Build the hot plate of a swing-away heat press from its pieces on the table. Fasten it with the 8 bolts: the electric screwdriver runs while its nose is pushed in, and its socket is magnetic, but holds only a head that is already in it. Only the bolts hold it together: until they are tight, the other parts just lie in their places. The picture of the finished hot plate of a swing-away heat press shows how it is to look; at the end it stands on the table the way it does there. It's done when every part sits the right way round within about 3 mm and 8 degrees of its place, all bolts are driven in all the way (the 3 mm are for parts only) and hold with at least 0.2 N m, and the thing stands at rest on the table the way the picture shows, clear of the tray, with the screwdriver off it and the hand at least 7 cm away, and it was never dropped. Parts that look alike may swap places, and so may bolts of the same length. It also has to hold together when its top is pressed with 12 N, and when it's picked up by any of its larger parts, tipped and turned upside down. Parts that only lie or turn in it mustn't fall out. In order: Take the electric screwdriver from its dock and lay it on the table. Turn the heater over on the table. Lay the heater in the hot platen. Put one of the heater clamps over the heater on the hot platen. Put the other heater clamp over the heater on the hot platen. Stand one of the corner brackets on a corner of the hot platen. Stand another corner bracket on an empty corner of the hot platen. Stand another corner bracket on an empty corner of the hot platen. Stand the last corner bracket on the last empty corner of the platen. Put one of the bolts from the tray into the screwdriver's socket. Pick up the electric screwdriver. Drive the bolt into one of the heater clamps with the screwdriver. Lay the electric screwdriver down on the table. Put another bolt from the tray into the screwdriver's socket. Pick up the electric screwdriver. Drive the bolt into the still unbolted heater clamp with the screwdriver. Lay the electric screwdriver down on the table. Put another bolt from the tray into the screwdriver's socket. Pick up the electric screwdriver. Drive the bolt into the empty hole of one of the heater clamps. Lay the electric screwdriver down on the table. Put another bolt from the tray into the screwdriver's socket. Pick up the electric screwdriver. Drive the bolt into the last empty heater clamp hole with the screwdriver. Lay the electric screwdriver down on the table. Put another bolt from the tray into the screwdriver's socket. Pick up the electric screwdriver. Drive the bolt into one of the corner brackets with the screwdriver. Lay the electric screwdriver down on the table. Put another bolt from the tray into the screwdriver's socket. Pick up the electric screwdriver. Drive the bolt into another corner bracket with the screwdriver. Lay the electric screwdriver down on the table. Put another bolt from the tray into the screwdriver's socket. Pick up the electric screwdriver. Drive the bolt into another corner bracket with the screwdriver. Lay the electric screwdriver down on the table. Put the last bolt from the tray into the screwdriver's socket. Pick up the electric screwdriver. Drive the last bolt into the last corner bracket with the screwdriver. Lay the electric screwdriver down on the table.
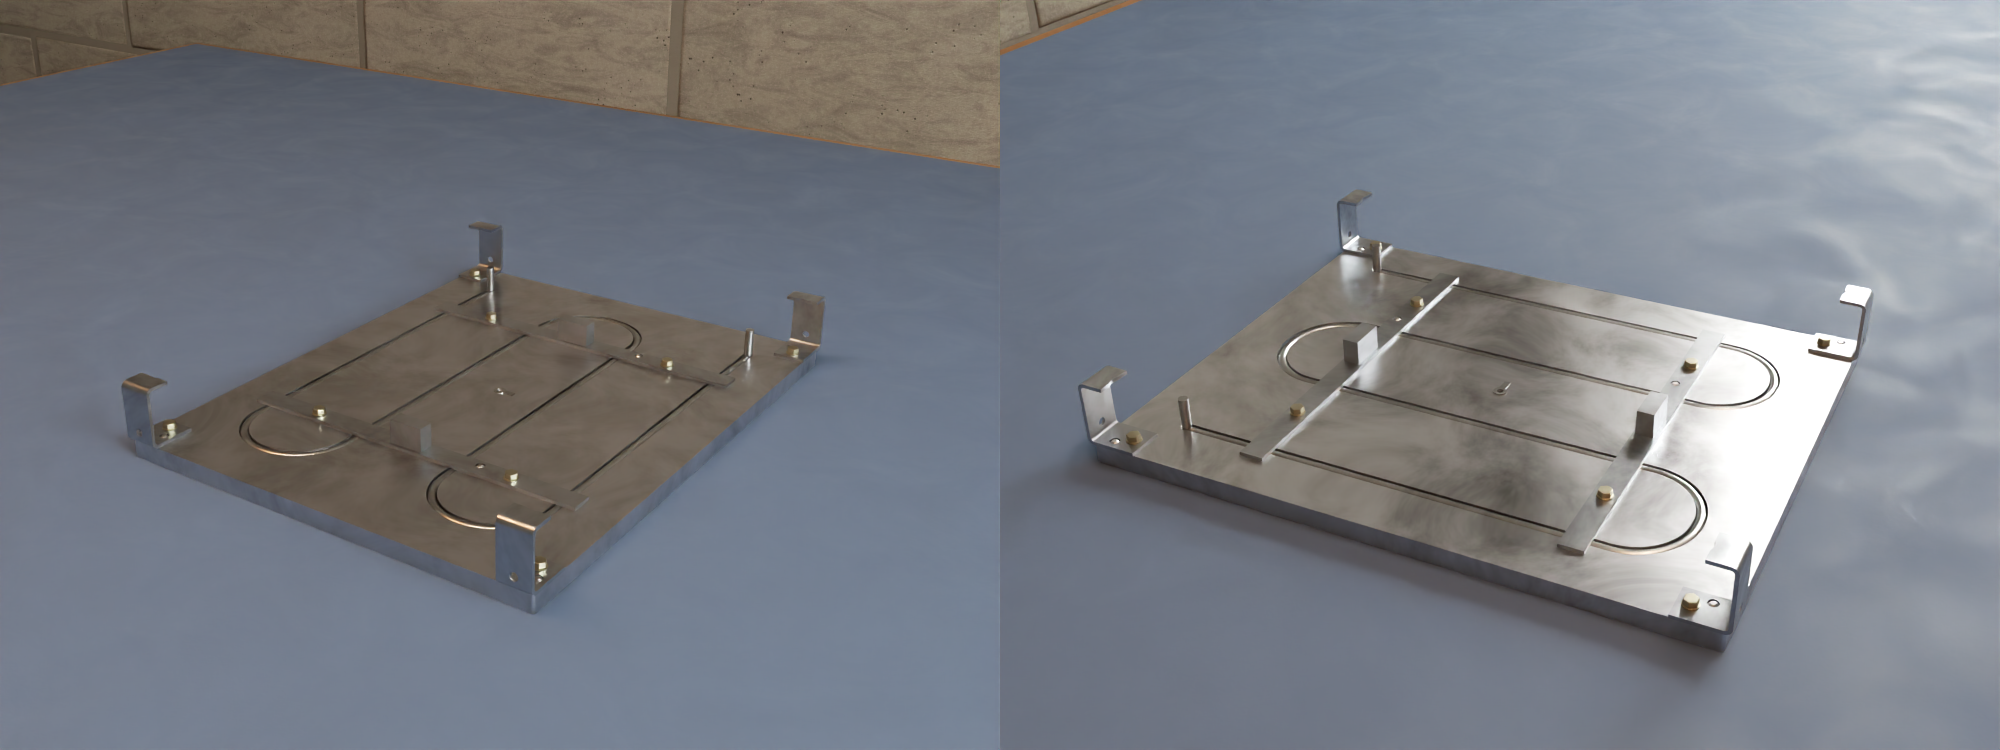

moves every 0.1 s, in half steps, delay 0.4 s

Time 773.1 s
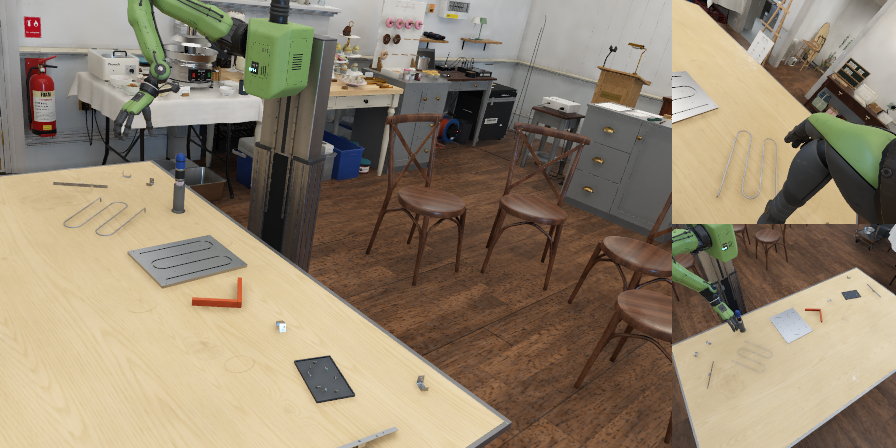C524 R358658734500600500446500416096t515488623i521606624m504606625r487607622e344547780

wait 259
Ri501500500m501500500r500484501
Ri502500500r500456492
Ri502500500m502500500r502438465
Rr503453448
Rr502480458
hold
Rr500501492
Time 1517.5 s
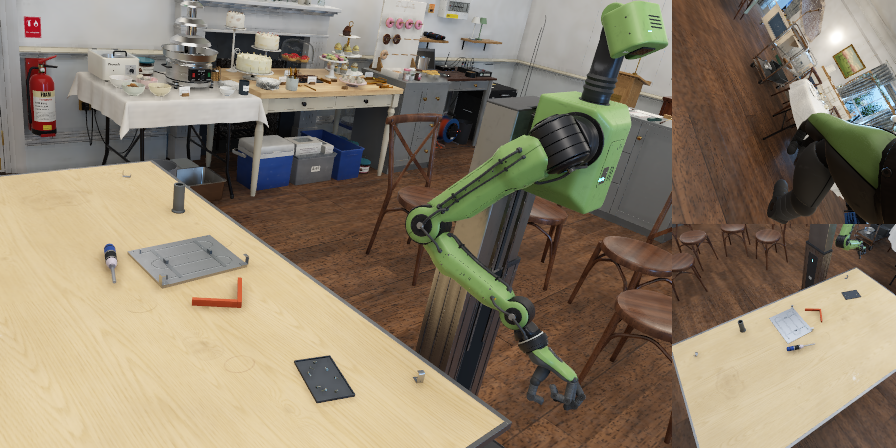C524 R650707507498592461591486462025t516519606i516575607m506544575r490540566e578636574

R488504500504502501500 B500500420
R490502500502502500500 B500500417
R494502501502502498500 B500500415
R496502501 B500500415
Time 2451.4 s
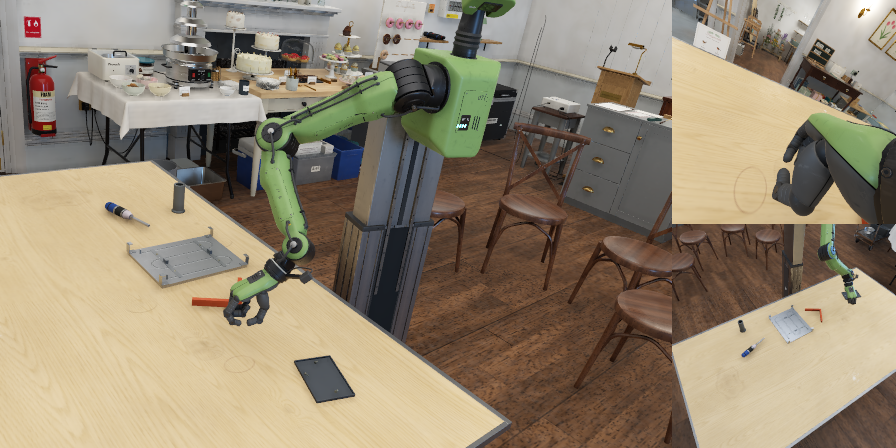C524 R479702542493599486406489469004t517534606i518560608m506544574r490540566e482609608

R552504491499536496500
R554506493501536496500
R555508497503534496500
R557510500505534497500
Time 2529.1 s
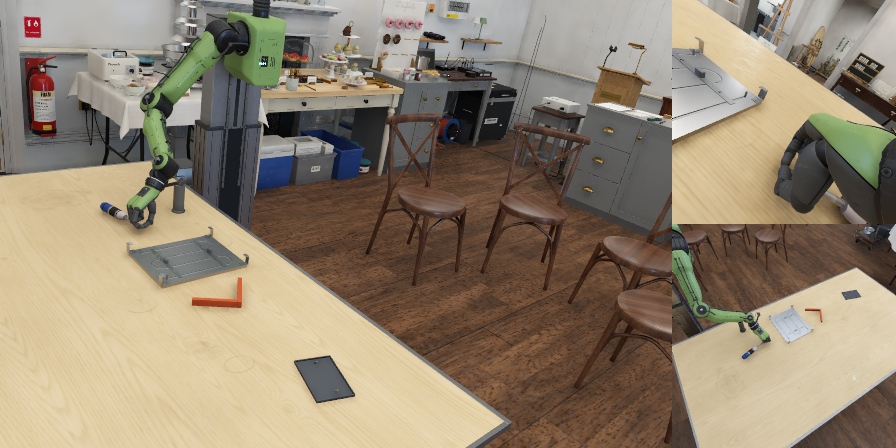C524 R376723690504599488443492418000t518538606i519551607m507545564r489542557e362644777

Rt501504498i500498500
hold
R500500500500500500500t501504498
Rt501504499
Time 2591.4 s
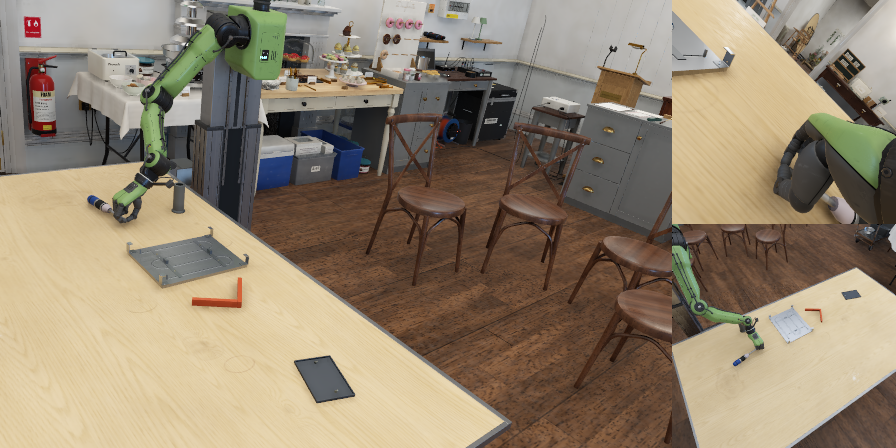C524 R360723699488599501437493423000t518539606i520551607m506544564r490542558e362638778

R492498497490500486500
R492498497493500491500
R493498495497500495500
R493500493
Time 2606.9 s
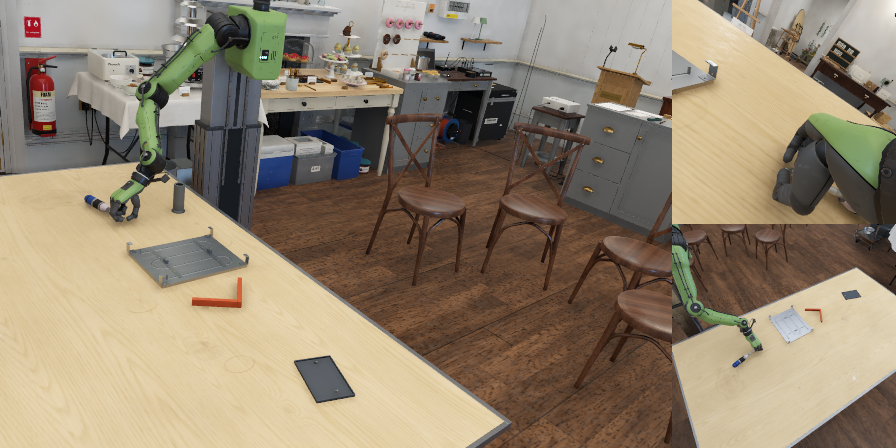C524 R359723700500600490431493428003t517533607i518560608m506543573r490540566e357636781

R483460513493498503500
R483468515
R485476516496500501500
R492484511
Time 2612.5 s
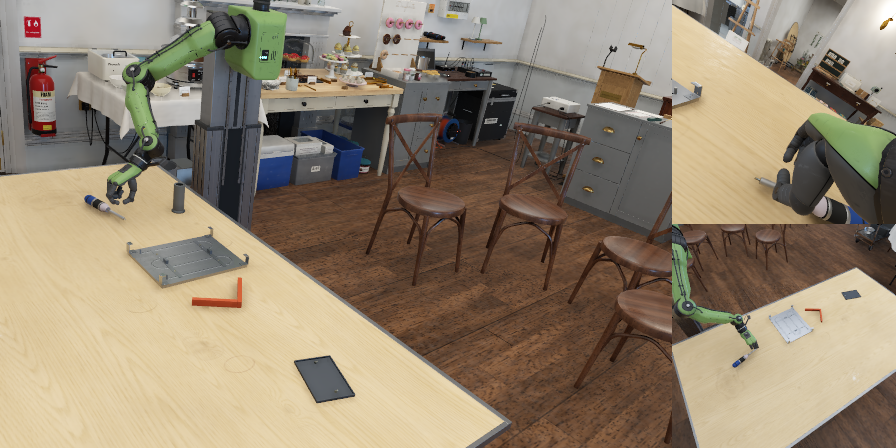C524 R354711704497599484431487428004t517533607i518560608m506544574r490540566e344623782

Rt501475517i499527517m498516536
Rt500462515i502537512m497546547
Rt500467507i506531503m499558535
Rt497478500i506514500m502540515
Ri504506499m503523501
Rm502509499
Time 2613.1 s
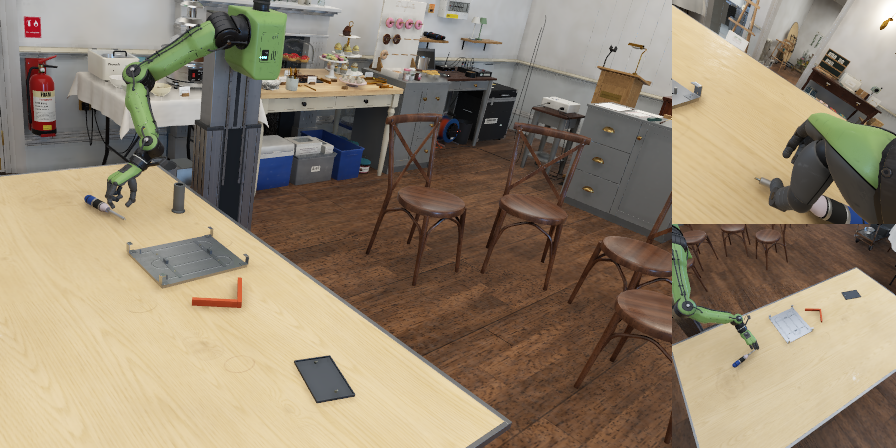C524 R354711704497599484431487428034t518517621i516581624m505550601r490540566e344623782

hold
hold
hold
hold
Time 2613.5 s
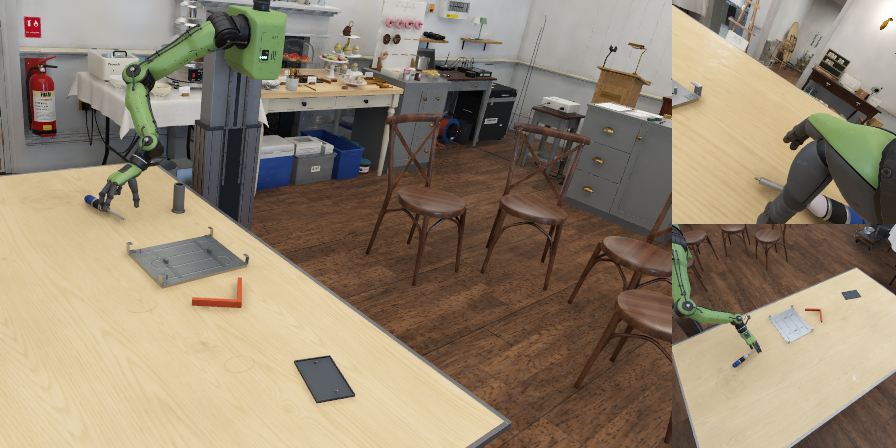C524 R354711704497599484431487428096t516489623i523605625m506603626r490540566e344623782

hold
hold
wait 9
R496496501500496502500t500513502i500493501m500493500
R485486504499492504500t500518502i500488501m500488500
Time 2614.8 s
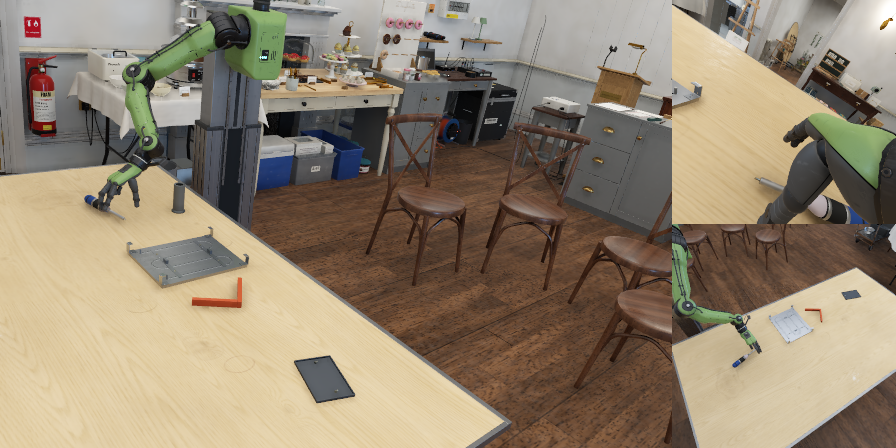C524 R354711704497599484431487428096t515488623i523605624m506606625r490540566e344623782

R473474505501486508500t500516501i500487500m500488500
R459466513504480511500t500512500i501490500m500488500
R449468524508476514500t500506500i501490500m500488500
R439478536514478515500t500510500i500496500m500496500
R435496546515486509500t501522498i499490500m500492499r500500497
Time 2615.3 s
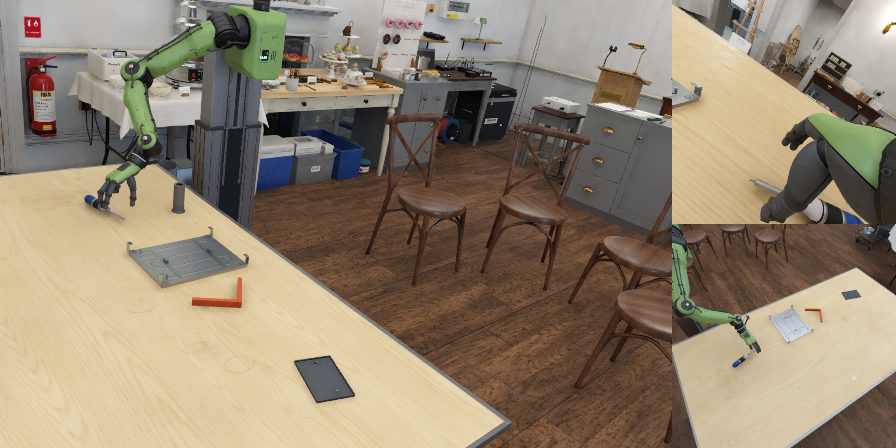C524 R352709704496599484434485426080t515502625i523595626m506597625r490540566e343620781

R438516554513500498500t502532493i499485499m500487497
R446528554510510491500t499493500i500499500m500498500r500500501
R462530546504514487500t499481502
R478524531500514488500
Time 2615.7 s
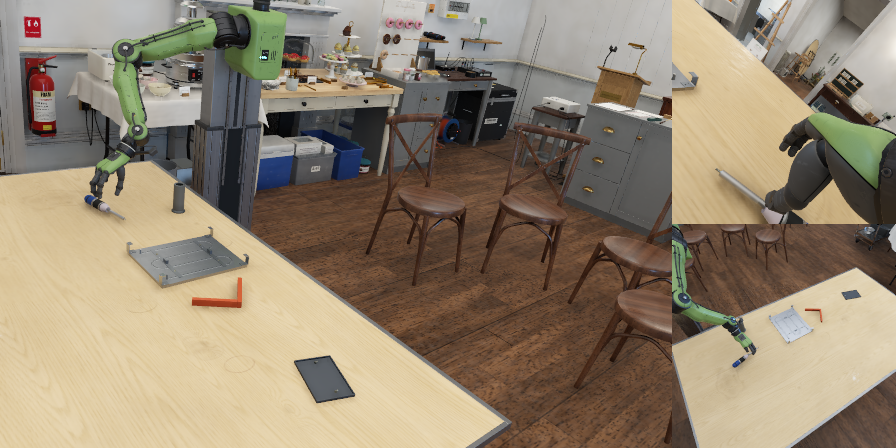C524 R341703710489599490448486416057t515513625i524585626m506586625r490540566e336604776

R491514517i500503500
R501504504500502498500
hold
hold
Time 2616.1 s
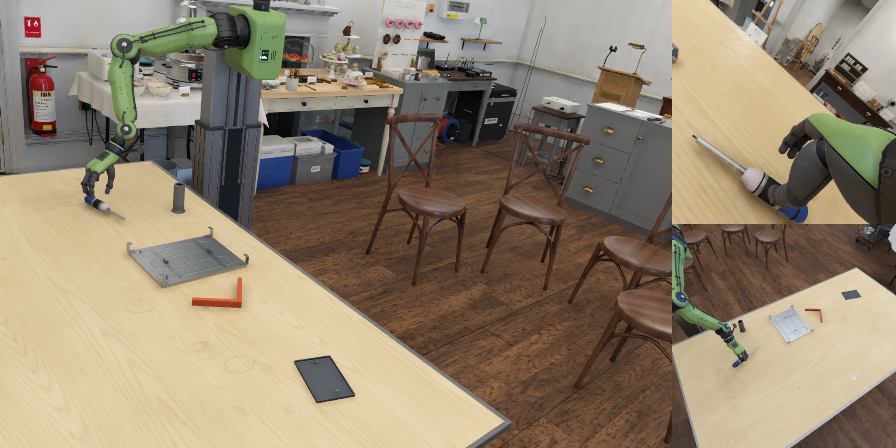C524 R332708720495600496442494419052t515515624i523581626m506582625r490540566e334600778

hold
hold
hold
hold
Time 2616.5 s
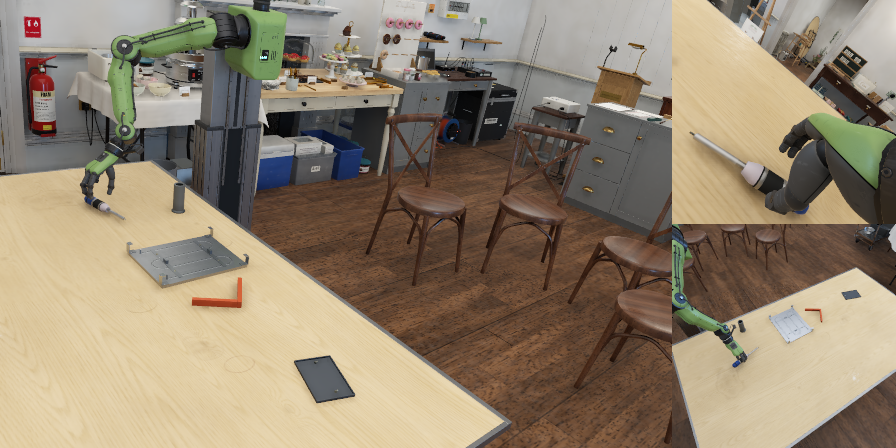C524 R331710721497600496441495420058t515510625i523583626m506583625r490540566e334601780

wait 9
R498506500
R498518500
R500530500
R502538500
R502536500
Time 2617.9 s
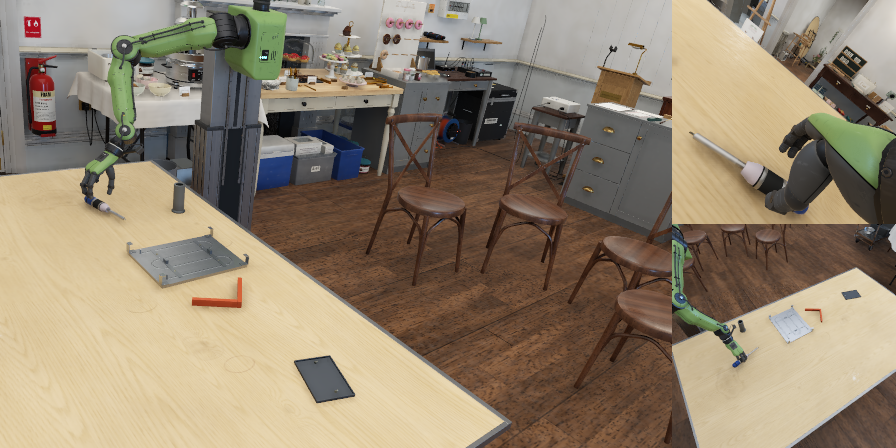C524 R331710721497600496441495420058t515510625i523583626m506583625r490540566e334601780

R502530498
R502522498500500500500
R502518500
R500510502500500500500
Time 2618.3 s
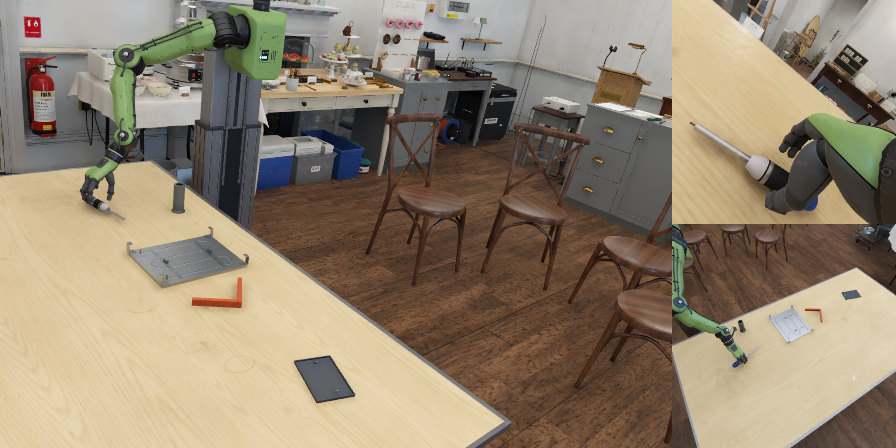C524 R331716721497600496440495420058t515510625i523583626m506583625r490540566e335609785

hold
R500500500
hold
hold
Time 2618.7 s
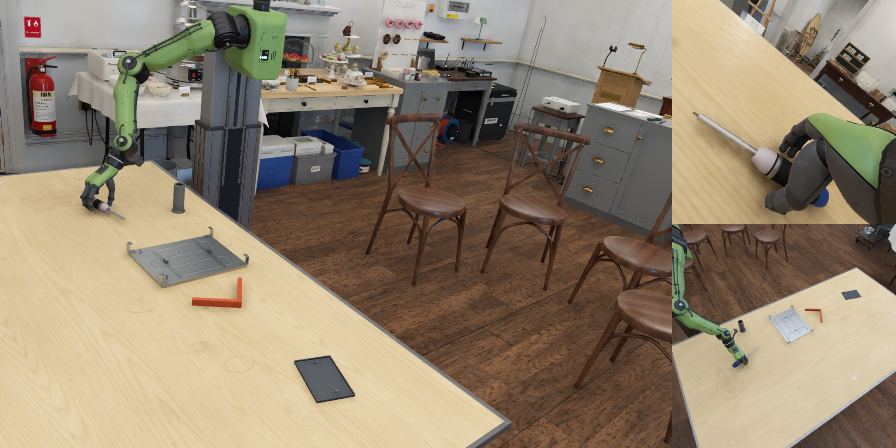C524 R332721721497600496440495420058t515510625i523583626m506583625r490540566e338616788

hold
Rt500506500i500495500m500495500
hold
Rt500506500m500495500
Rm500498500
Rt501512498i500494499m500494499r500500498
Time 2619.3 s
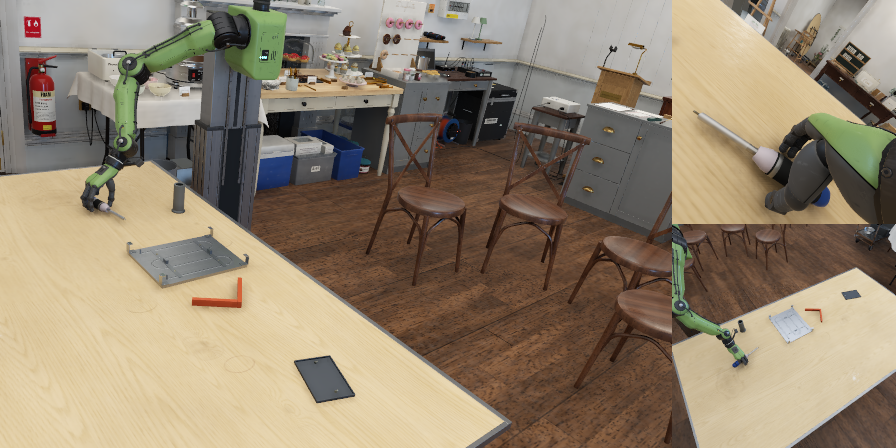C524 R332721721497600496440495420058t515510625i523583626m506583625r490540566e339617788

Rt501523495i499488498m500489497r500500497
Rt501521495i499488498m500489497r500500497
Rt502521494i499488498m499489497r500500497
Rt502519494i499488498m499489497r500500497
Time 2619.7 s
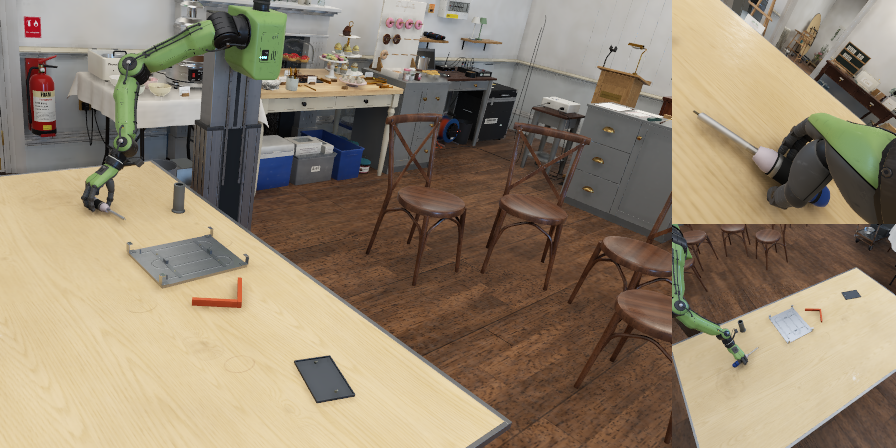C524 R331721721497600496440495420046t515517625i523578626m506577625r490540566e339617788

Rt502522493i499486497m499487497r500500497
Rt502523492m500487496r500500497
Rt502524492i499486497m500486496r500501497
Rm500487496r500501497
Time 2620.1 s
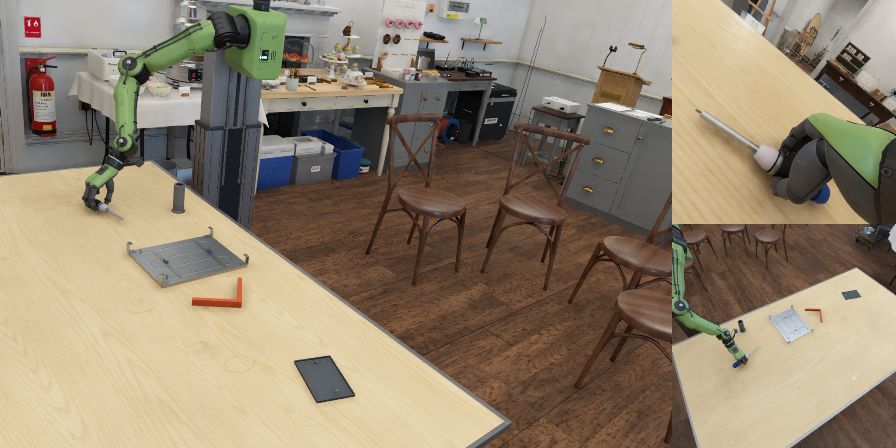C524 R331721721497600496440495420027t516529623i523570625m506571624r490540562e339617788

hold
Rr500501498
hold
Rr500501499
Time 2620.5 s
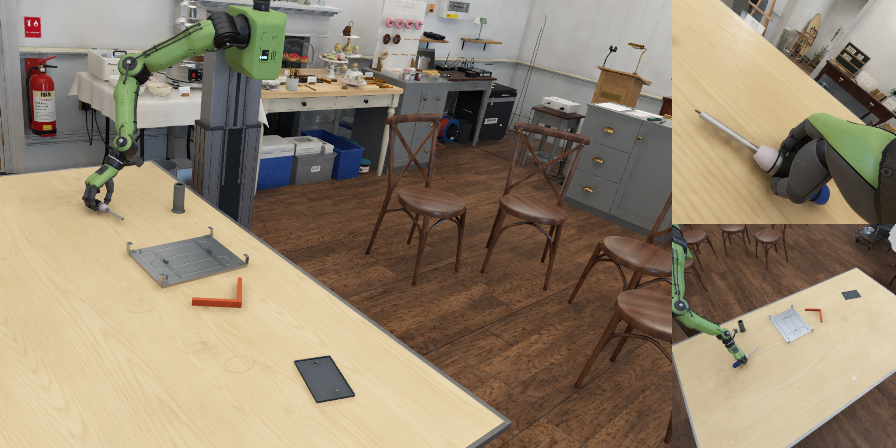C524 R331721721497600496440495420026t516529623i523569625m506570624r490541558e339617788

Rt502524491r500501500
hold
hold
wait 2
R500492500m499486495
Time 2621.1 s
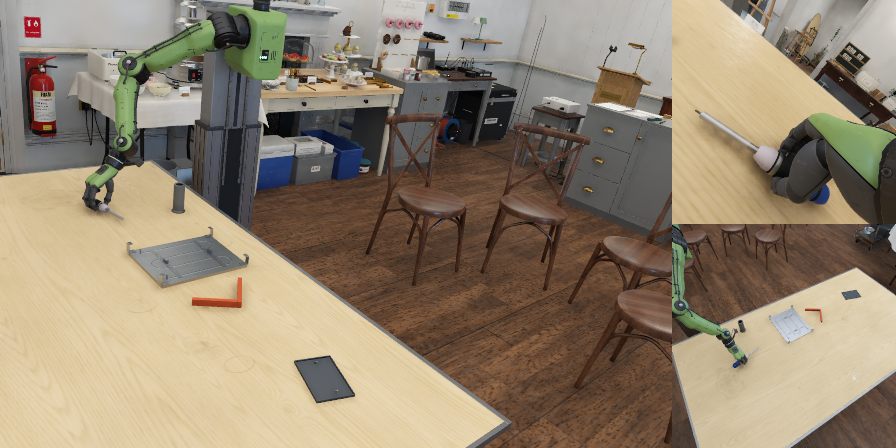C524 R331721721497600496440495420026t516529623i523570625m506570625r490543556e338617788

R500482500
R500468500
R502458502
R502462502i499486496
R502472502500500500500
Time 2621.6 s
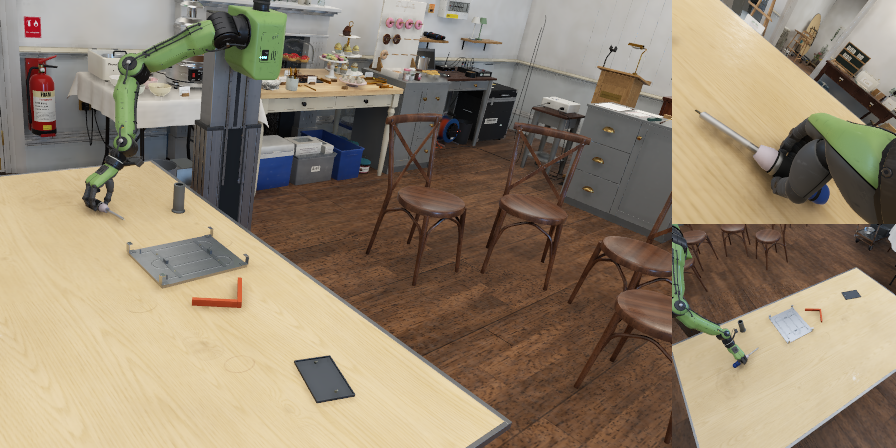C524 R331721721497600496440495420026t516529623i523570625m506570625r490543556e338616788

R500484502
Ri498486496
hold
hold
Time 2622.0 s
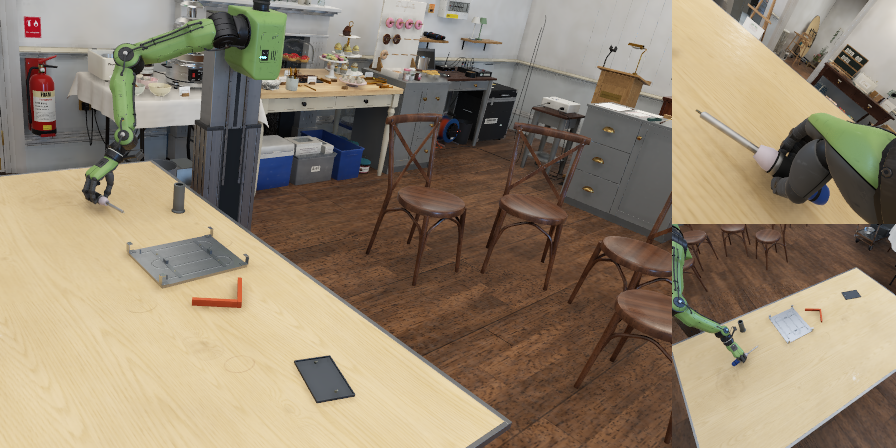C524 R331714721497600496441495420026t516529623i523570625m506570625r490543556e335607784

hold
R502498500
hold
hold
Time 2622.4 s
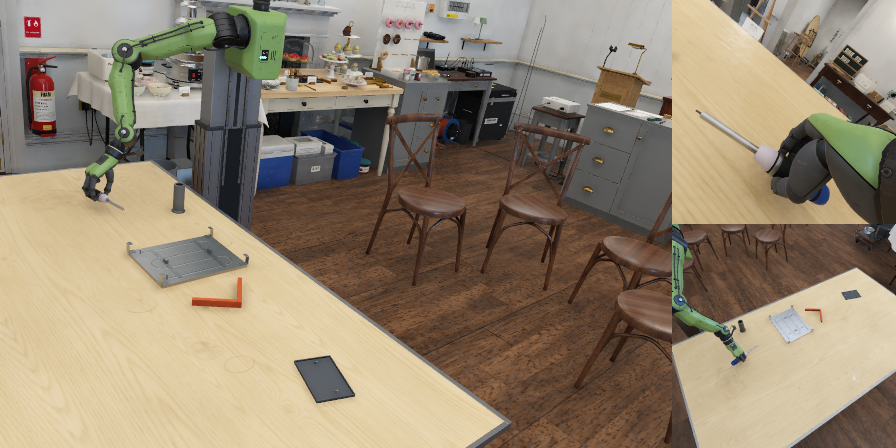C524 R331712721497600496441495420026t516529623i523570625m506570625r490543556e334605782

hold
hold
hold
hold
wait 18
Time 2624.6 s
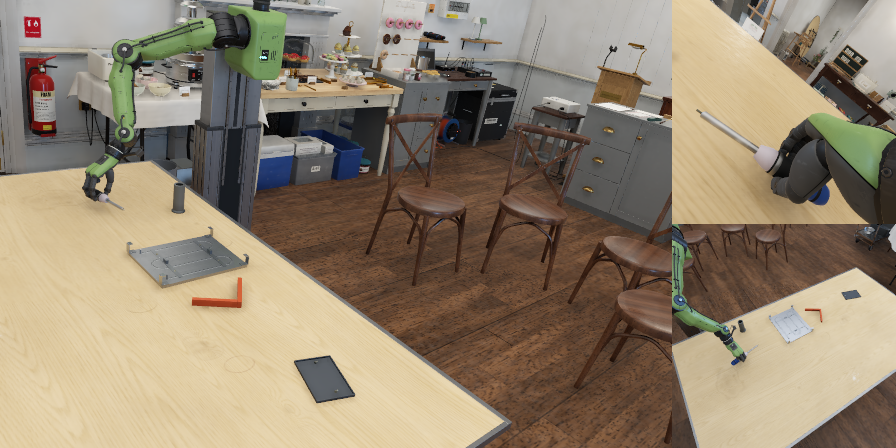C524 R331712721497600496441495420026t516529623i523570625m506570625r490543556e334605782

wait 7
Rt501524492
hold
hold
hold
Rt502525491
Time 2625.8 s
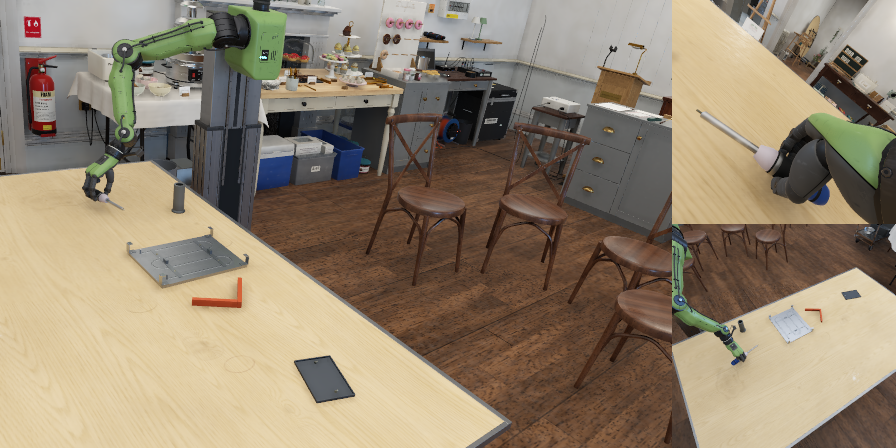C524 R331712721497600496441495420026t516529623i523570625m506570625r490543556e334605782

hold
hold
hold
hold
hold
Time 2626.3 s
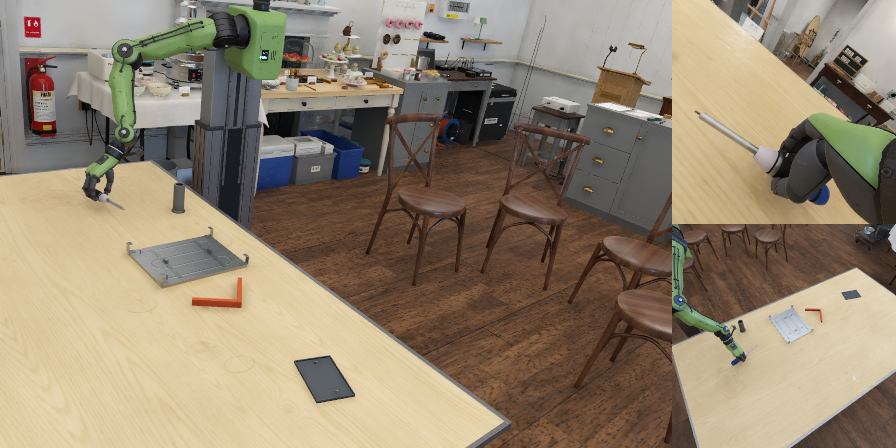C524 R331712721497600496441495420026t515528624i523569625m506569625r490543556e334605782

R498490502
R495470503500502500500
R500460498502498502500
R515468482503484505500
R525480470507472507500
R528488466507466507500
R528492466507466509500
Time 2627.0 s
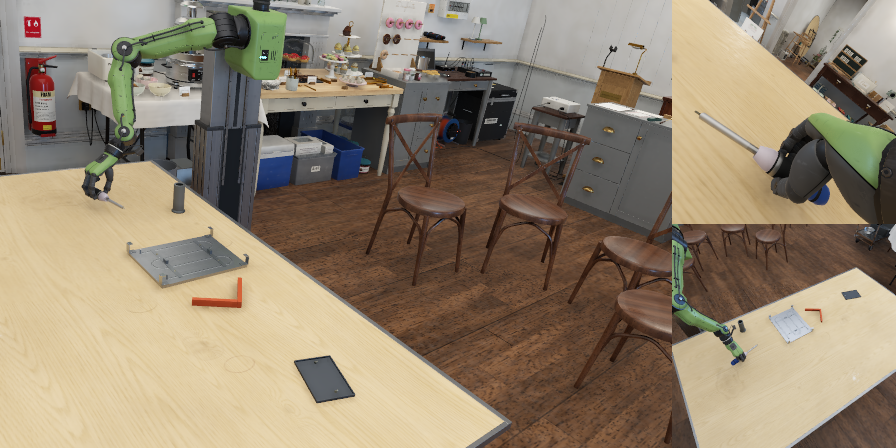C524 R331710721497600496440495420026t515528624i523569625m506569625r490543556e334601780

R528492466505464509500
R528492466505464509500
R528492464503464509500
R528492464501466508500m500487495
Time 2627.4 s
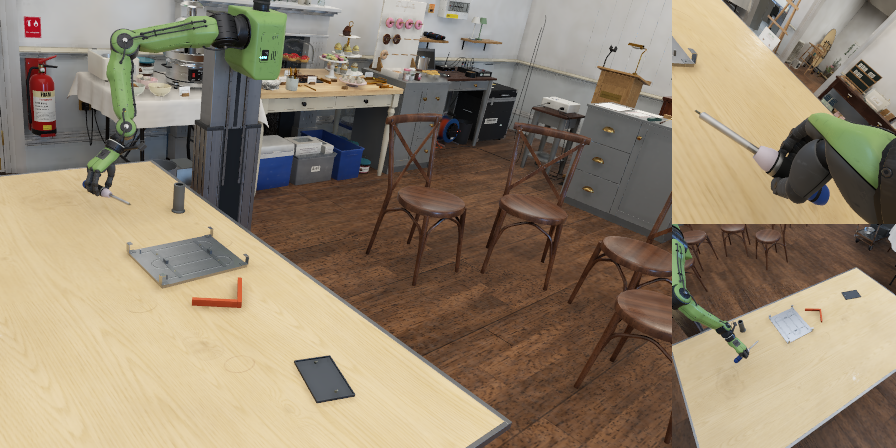C524 R335705716493600499454496411026t515528624i523569625m506569625r490543556e335594773

R528490466500466510500
R528488468500464510500
R528488468500464510500
R527488470498464510500
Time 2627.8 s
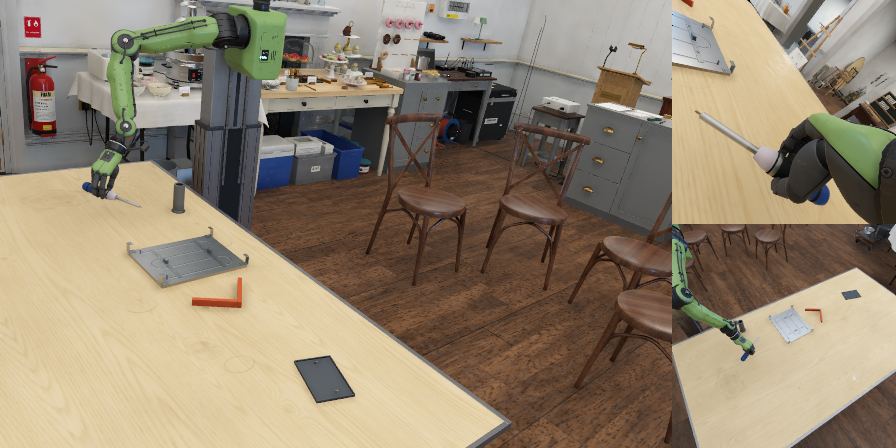C524 R340704709487599500479497402026t515528624i523569625m506569625r490543556e336595771

R527488470496466510500
R527486470496466510500
R525486472496464510500
R527486472494464509500
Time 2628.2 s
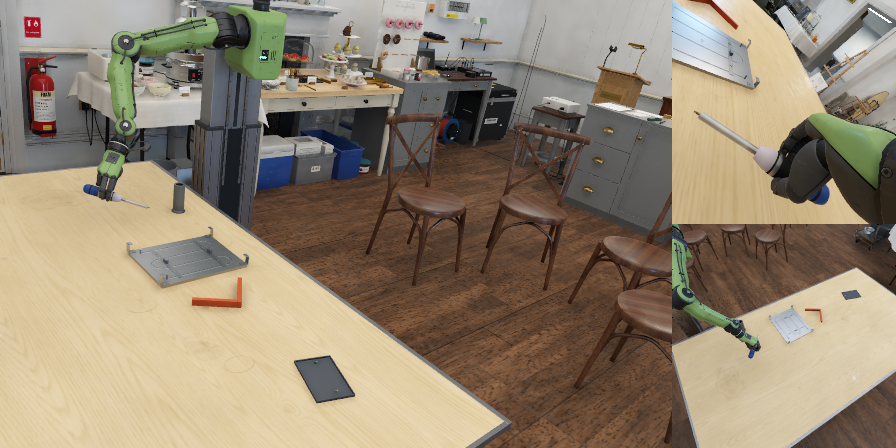C524 R345702702480598496504497400026t515528624i523569625m506569625r490543556e337597769

R527486472492466509500t503525491
R527484472492466509500
R527484474492466509500
R528484476490466510500t502525491
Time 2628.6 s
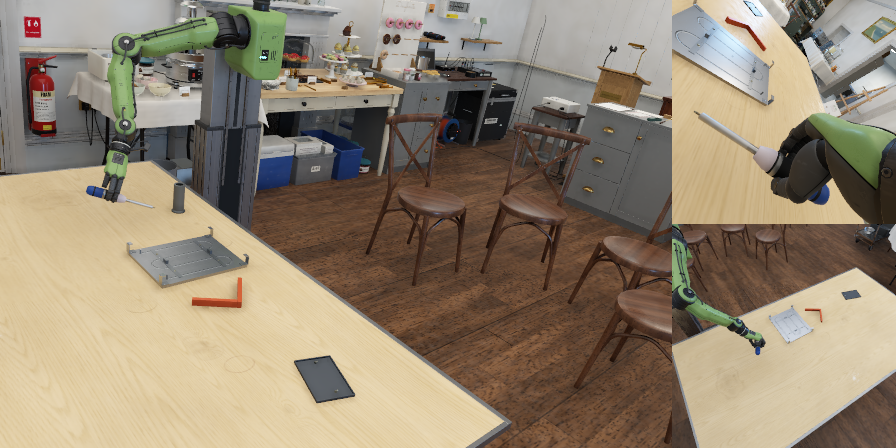C524 R350699696475596489530497405026t515528624i523569625m506569625r490543556e338598768

R528484476490466510500
R528482478488466508500
R530482479488466508500
R530482479486466508500
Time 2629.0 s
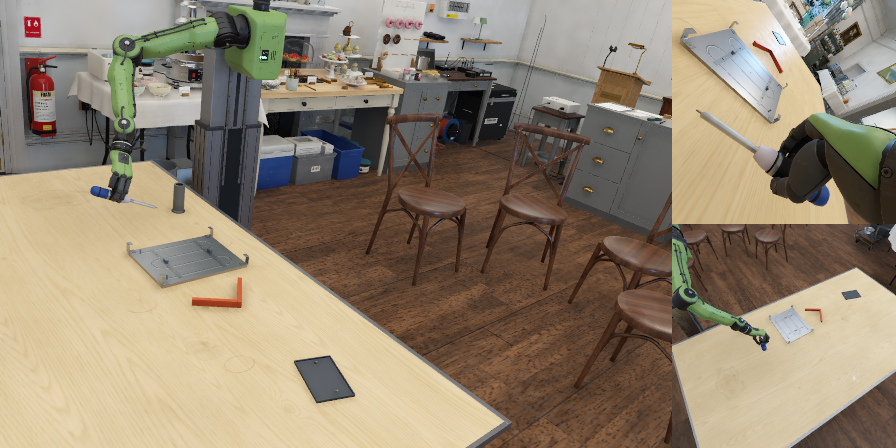C524 R355696689472593478553495415026t516528624i523569625m506569625r490543556e339599767

R530482479486466508500
R530482481485468507500t501525491
R531482485485468507500
R533482487483468507500
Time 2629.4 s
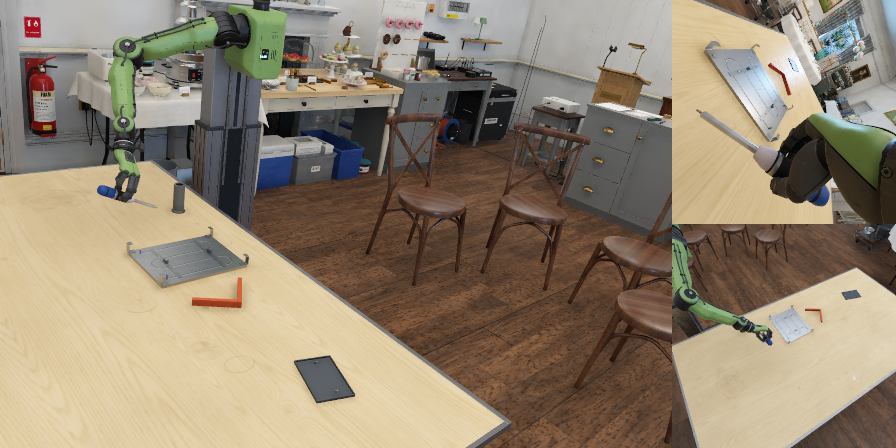C524 R361693684473589464572494431026t516528624i523569625m506569625r490543556e340601767

R531482487483468505500
R531482487481468505500
R530480489481470505500
R532482491479470504500
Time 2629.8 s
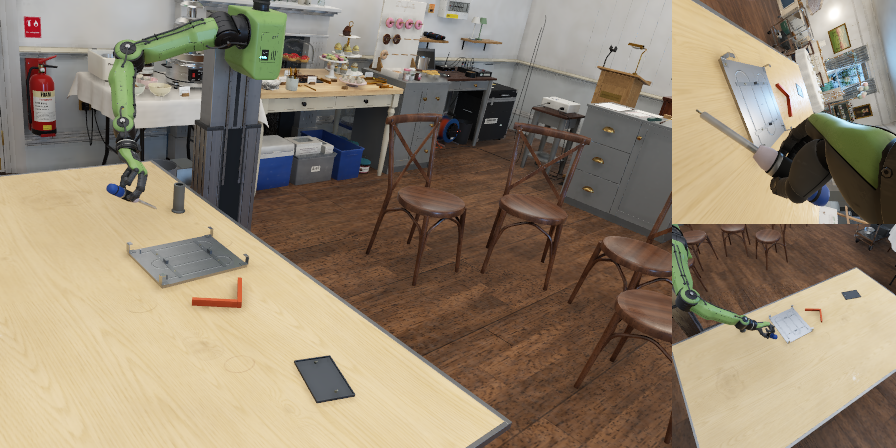C524 R367689679478583449587493451026t516528624i523569625m506569625r490543556e341603767

R532482493477470502500
R531482495477472502500
R531480497478472500500
R529484499478476500500
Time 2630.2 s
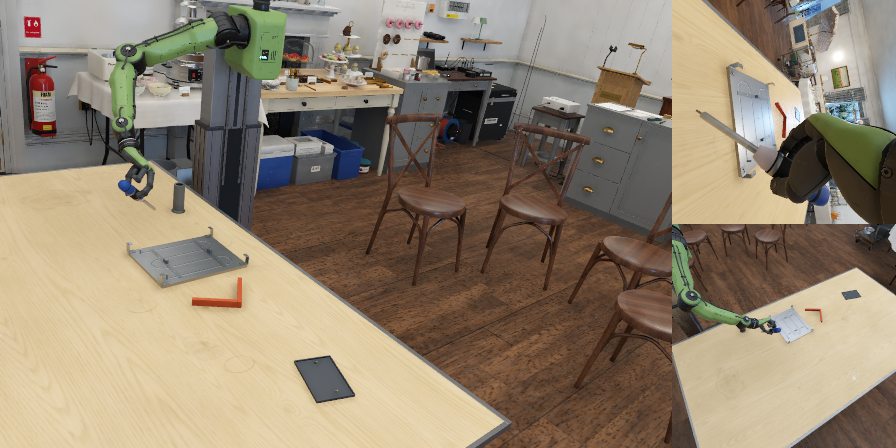C524 R374685675488575435596492473026t516528624i523569625m506569625r490543556e342605767

R524488502480480499500
R520490503484484497500
R517492505486488498500
R515494505488488500500
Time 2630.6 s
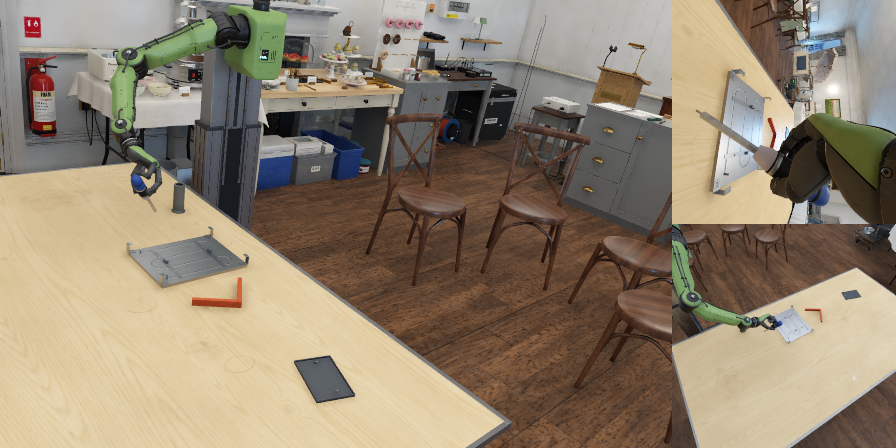C524 R381681674502563423599491495026t516528624i523569625m507569625r490543556e343608767

R517494505486488498500
R517494507486488498500
R517494507486490498500
R515494507486490498500
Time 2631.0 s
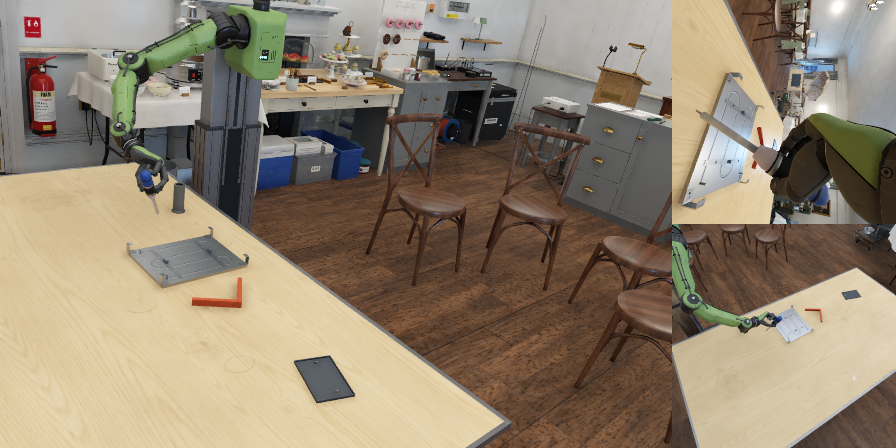C524 R385679674512553416599490508026t516528624i523569625m507569624r490543556e345612768

R517496509485490495500
R516498511485490495500
R516498513485490495500
R516500513485492495500
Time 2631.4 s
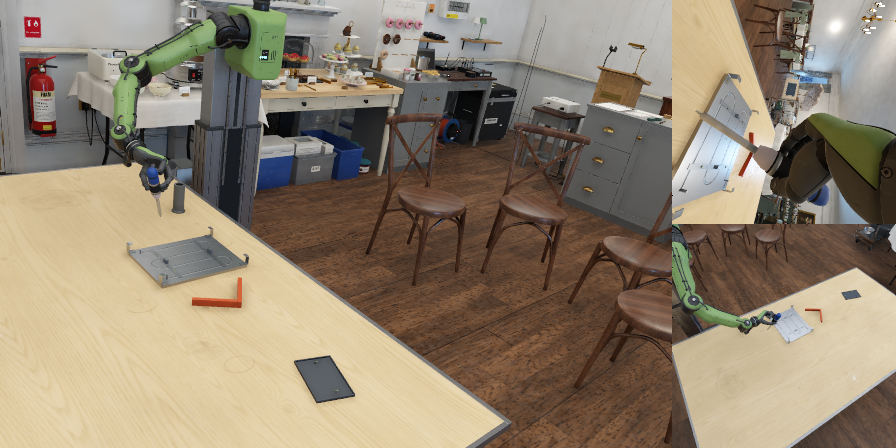C524 R389678675520544413598490517026t516528624i523569625m507569624r490543556e346615769

R516502513485492495500
R516504515485494495500
R514504515487494496500t500525491
R512502512489496496500
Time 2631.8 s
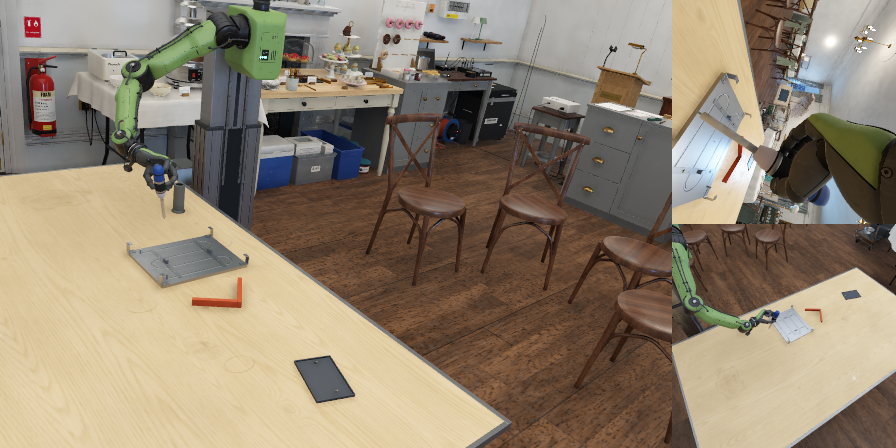C524 R392677677528534410596490526026t516528624i523569625m507569624r490543556e347619771

R507500507492496499500
hold
hold
hold
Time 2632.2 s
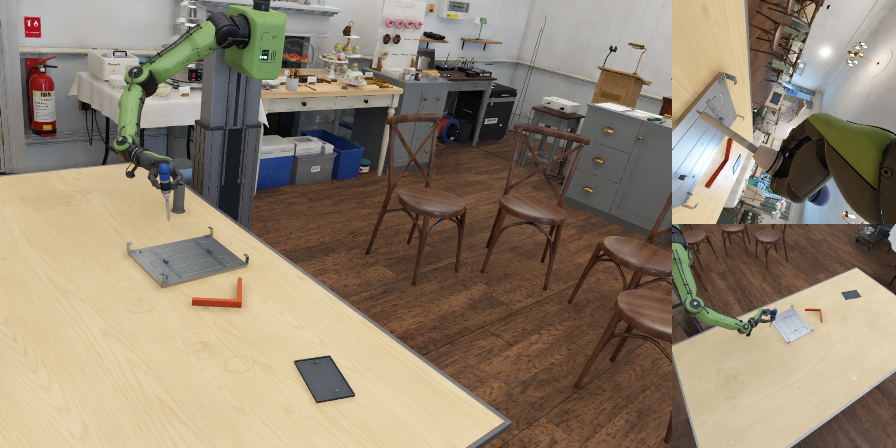C524 R396677679533523408595490531026t516528624i523569625m507569624r490543556e350624773

hold
B502500502
R508496501 B512500509
R524492500i499487497 B527500521
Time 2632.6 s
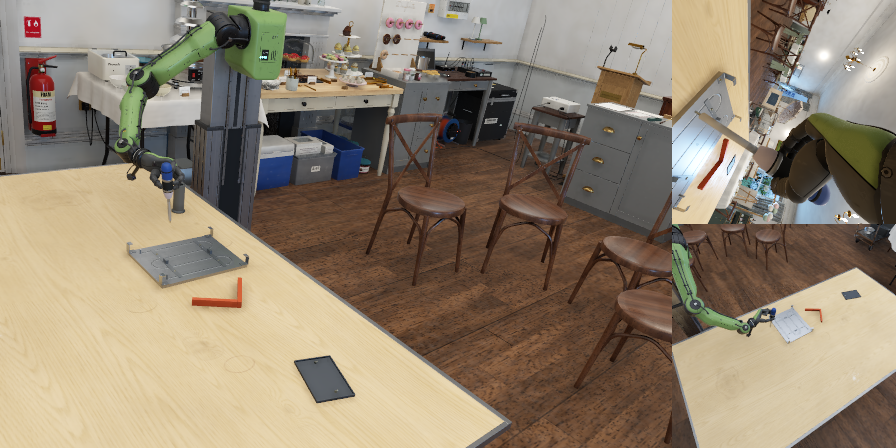C524 R397677680534519408594490533026t516528624i523569625m507569624r490543556e351625773

R547488498500498500500 B542501534
R559486500500496500500 B551502542
R552486505 B553502543
B548502538
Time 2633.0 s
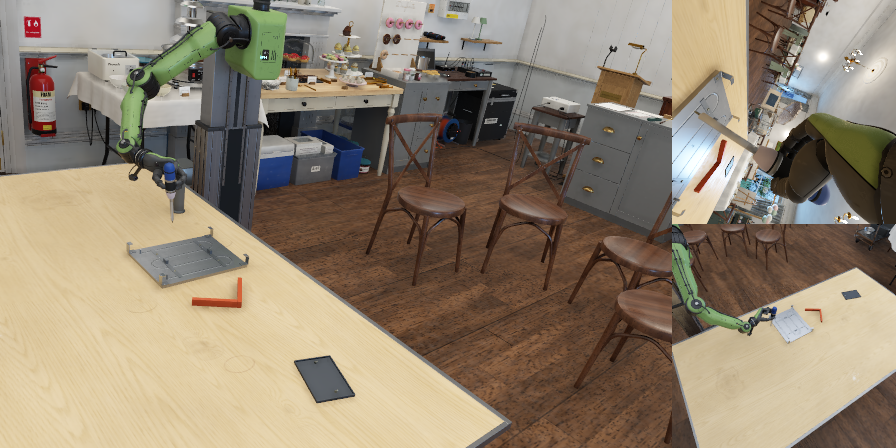C524 R401676678536519409593490534026t516528624i523569625m507569624r490543556e352625771

R495496507 B537501529
R472504499 B521501515
R453510492500502500500t501525490
R447512491500504500500
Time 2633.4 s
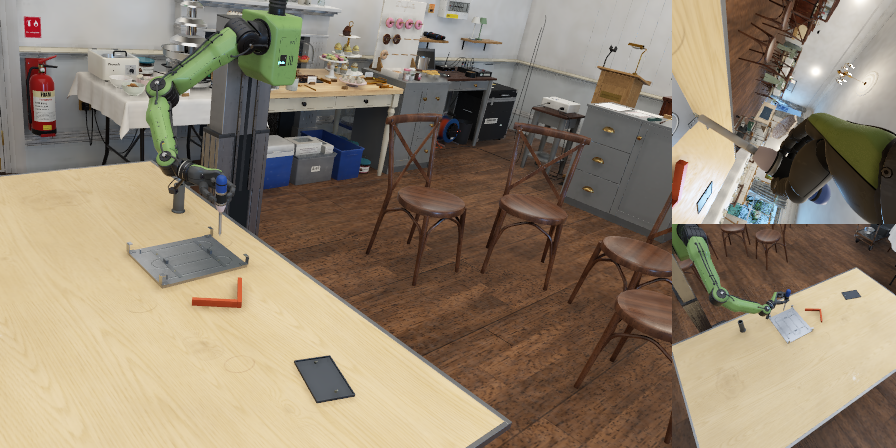C524 R445675661548519414588490547026t516528624i523569625m507569624r490543556e374624749

R458506495
R482504497
R499502496t501525491
hold
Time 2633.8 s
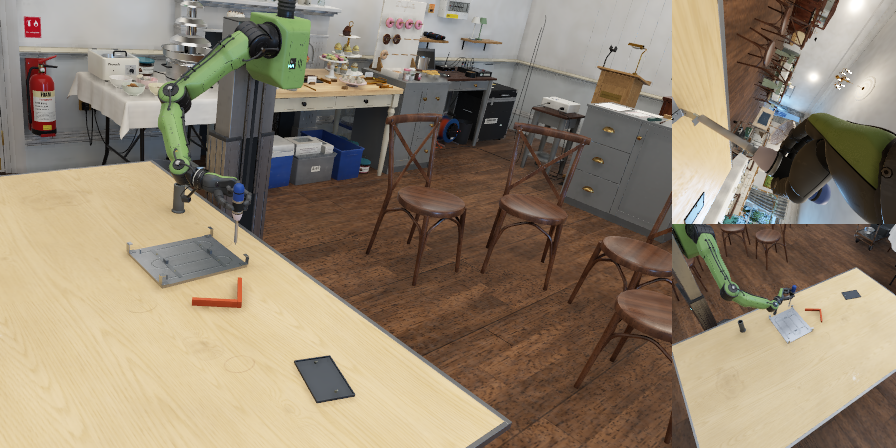C524 R452676655550520416586490549026t516529623i523569625m507569624r490543556e386625738

hold
hold
R498500500t502525491
hold
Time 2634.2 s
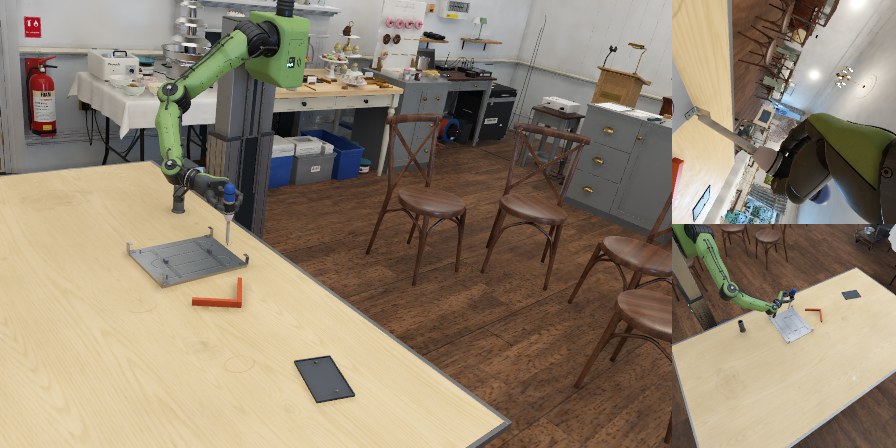C524 R448677654549520415587490548026t516529623i523569625m507569624r490543556e386625738

R502498500
hold
hold
hold
